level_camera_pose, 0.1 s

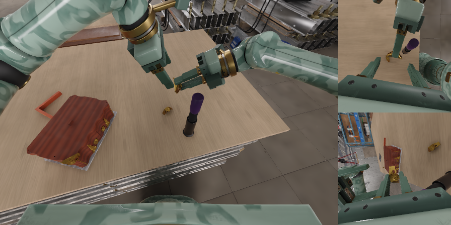R 36 289 302, -87 50 0, 49 85 17, 25. L -4 234 291, 37 91 17, 9 15 -98, 75. Base. Head 0 56. Camera 526, 0 83 56, 100 0 0
R509572326413550500549585517025 L499558323537591517509515402075 B500500500 E500500

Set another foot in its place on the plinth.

R509572326413550500549585517019 L500564324539591516508514401069 E501500
